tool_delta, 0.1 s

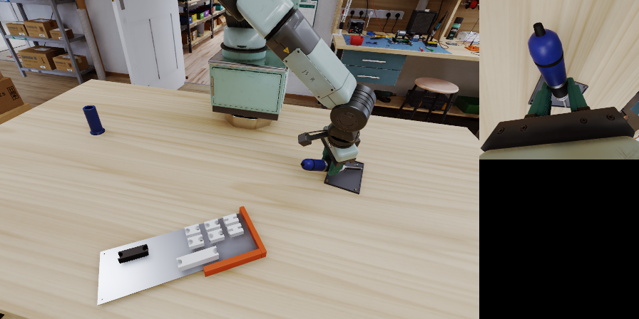R 266 432 544, 13 93 34, -24 -30 92, 32. Camera 1247, 2 61 79, 100 -3 0

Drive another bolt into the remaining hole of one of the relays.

R495488497499506488468
